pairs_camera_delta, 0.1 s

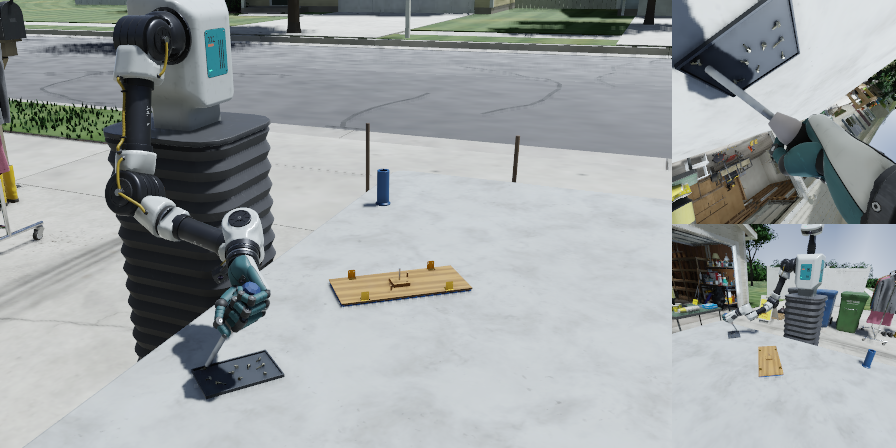R -194 168 1111, -44 38 -81, 73 68 -7, 0, tips 36 63 103, 20 35 71, 5 34 70, -9 31 65, -22 30 64. Base. Camera 692, -1 -94 -35

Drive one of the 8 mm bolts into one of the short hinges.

position x=+19 y=+13 z=+0 rotation rx=+5.9 ry=-6.8 rz=+2.2 thumb thumb_x=-1 thumb_y=+2 thumb_z=-1 index index_x=+2 index_y=+10 index_z=-15 middle middle_x=+0 middle_y=+11 middle_z=-10 ring ring_x=-1 ring_y=+13 ring_z=-11 little little_x=+0 little_y=+9 little_z=-19 | base forward=+0 left=+0 turn_left=+0.0
